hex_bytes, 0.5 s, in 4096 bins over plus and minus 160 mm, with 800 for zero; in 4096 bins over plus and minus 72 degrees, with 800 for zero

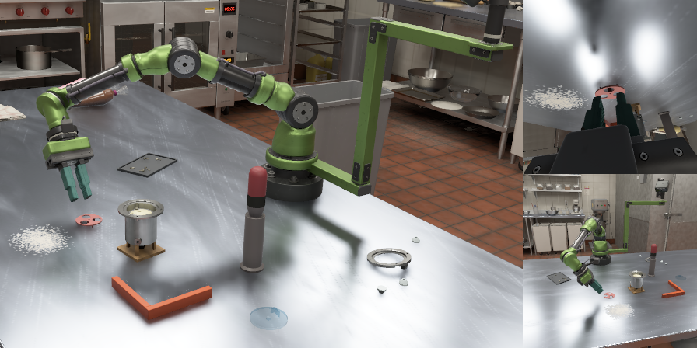R -363 603 1375, 37 79 -49, 80 -1 60, 20. Camera 657, 2 36 93, 100 -6 0

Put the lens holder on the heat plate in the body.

76F7F38AC800800800D98
